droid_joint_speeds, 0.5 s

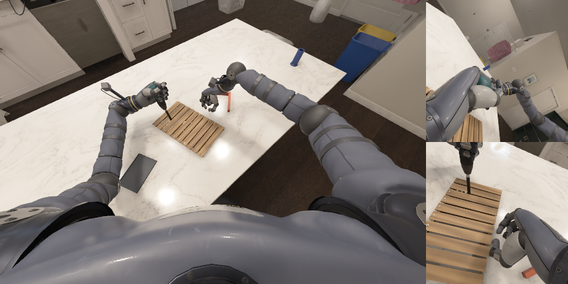R joints 61 19 -68 72 78 -63 8, 565 13 66, -37 14 -92, 70 69 -18, 4, tips 18 33 107, 18 61 108, 7 44 74, -10 41 66, -21 39 60. L joints 22 22 -3 74 120 -75 9, 549 163 200, -33 -92 20, -94 33 -3, 0, tips 36 -65 102, 20 -37 69, 5 -36 69, -9 -31 65, -22 -29 63. Torso joints 666. Base. Camera 113 -1 598, 47 -1 -88, -2 -100 0

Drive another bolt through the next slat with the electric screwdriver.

[0.00, 0.00, 0.00, 0.00, 0.00, 0.00, 0.00, 0.96, 0.000, 0.000, 0.000, 0.000, 0.000, 0.000, 0.000, 0.000, 0.000, 0.000, 0.000, 0.000, 0.000, 0.000, 0.000, 0.00, -0.01, 0.01, -0.05, 0.02, -0.02, -0.02, 1.00, -0.002, 0.000, -0.001, 0.000, 0.000, 0.000, 0.000, 0.000, 0.000, 0.000, 0.000, 0.000, 0.000, 0.000, 0.000, 0.000, 0.000, 0.000, 0.000]
